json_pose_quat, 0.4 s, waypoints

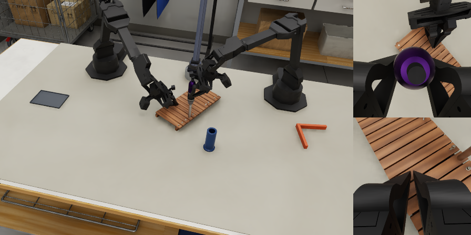R 286 -40 35, -32 55 -77, 87 50 0, 4. L 347 34 156, 11 -43 -90, -97 -26 1, 30. Camera 1261 138 887, -72 -12 -69, -21 98 4
{"right": {"position": [0.286, -0.040, 0.035], "rotation": [0.296, -0.471, -0.814, -0.169], "gripper": 0.004}, "left": {"position": [0.347, 0.034, 0.156], "rotation": [0.140, 0.773, -0.593, 0.177], "gripper": 0.030}}

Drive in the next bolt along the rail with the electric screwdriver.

{"left": {"position": [0.347, 0.034, 0.155], "gripper": 0.025}}
